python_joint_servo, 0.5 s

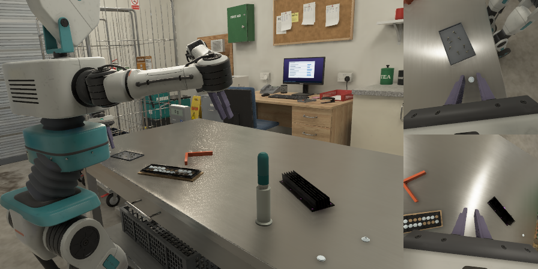R joints 100 67 -84 115 -103 99 48, 472 -367 251, 31 -22 -92, -9 -97 20, 22. L joints 70 61 -85 69 -69 79 -103, 469 380 30, -11 -41 -91, -97 25 0, 36. Torso joints 337. Base. Camera -490 -983 472, 77 59 -25, 59 -80 -6
right.servo_j([1.737, 1.174, -1.465, 2.012, -1.794, 1.727, 0.844])
right.gripper.move(0.022)
left.servo_j([1.218, 1.068, -1.481, 1.197, -1.211, 1.378, -1.790])
left.gripper.move(0.036)
torso.move(0.337)
base.move(0.000, 0.000, 0.000)

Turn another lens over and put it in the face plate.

left.servo_j([1.200, 1.057, -1.483, 1.195, -1.213, 1.355, -1.792])
